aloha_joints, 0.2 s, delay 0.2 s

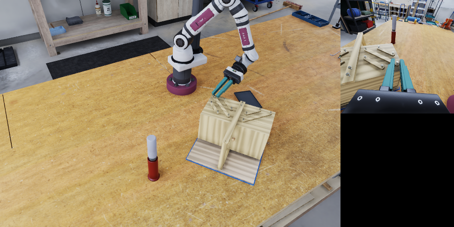R joints -34 34 122 -89 92 -51, 327 -30 181, 20 -89 -40, -97 -23 2, 13. Camera 1007 -669 880, -64 38 -67, 50 86 1
[-0.594, 0.596, 2.126, -1.548, 1.598, -0.894, 0.16]

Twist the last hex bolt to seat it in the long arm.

[-0.565, 0.498, 2.110, -1.495, 1.596, -0.878, 0.16]
